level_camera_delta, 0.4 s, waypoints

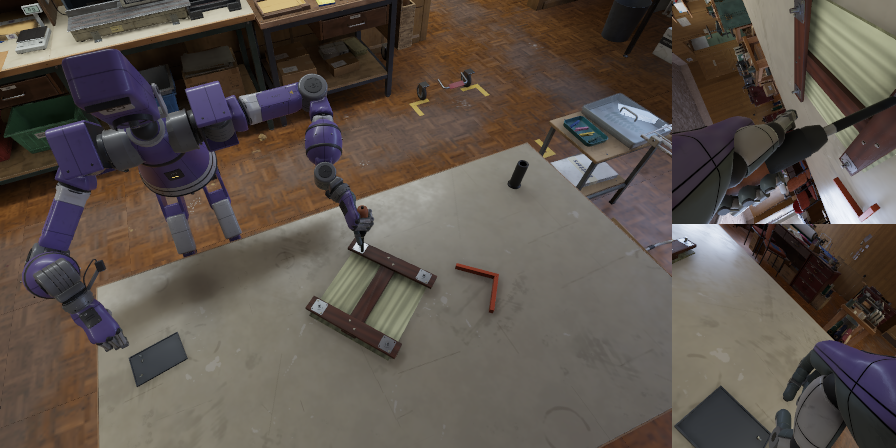R -599 946 383, -1 100 0, 67 1 -75, 4, tips 18 33 106, 18 61 108, 6 44 74, -10 40 66. L 82 936 712, 93 34 -13, 17 -9 98, 0, tips 65 -96 79, 21 -29 71, 5 -26 64, -11 -25 57. Base. Camera 1119, -4 79 61, 100 5 0

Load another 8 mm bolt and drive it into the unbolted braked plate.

R500500500500500500499t500500500i500500500m500500500r500501499 L500508500500500500500t499499501i500500497m500497496r500498496 B500500500
